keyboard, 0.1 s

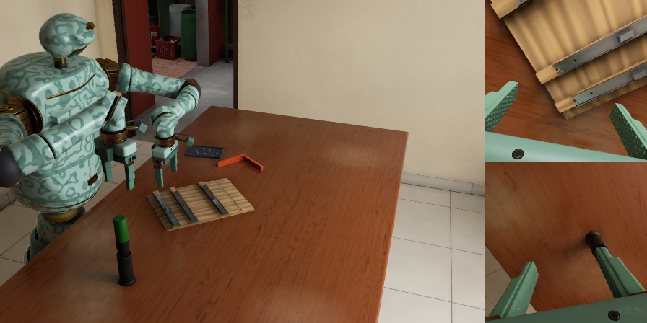R -328 677 1221, 0 100 0, 84 0 -54, 70. L -255 849 1571, 0 100 0, -27 0 -96, 110. Base. Camera 937, 0 45 89, 100 -1 0

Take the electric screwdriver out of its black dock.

B 0 -4 -0.1
